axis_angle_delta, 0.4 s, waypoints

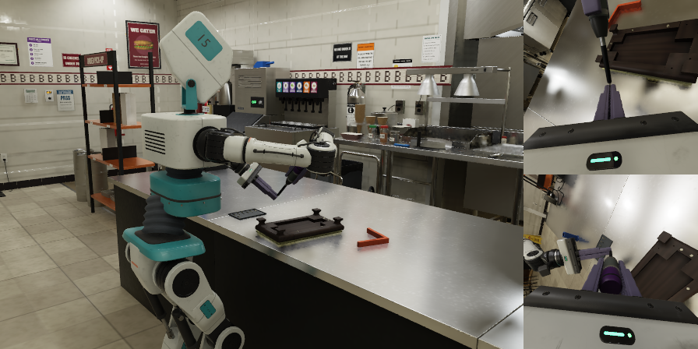R 489 -74 211, 1 70 -71, 33 -67 -66, 33. L 484 36 111, 56 -51 -65, -82 -40 -40, 2. Base. Camera -668 -1424 588, 58 79 -20, 80 -60 0

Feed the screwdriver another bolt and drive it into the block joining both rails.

right position: 0.0 0.1 0.0; rotation: 0.00 -0.70 0.72 28.1; gripper: 0.0
left position: 0.0 -0.1 0.0; rotation: -0.78 -0.33 -0.53 0.5; gripper: 0.0
base: 0.1 0.0 0.0
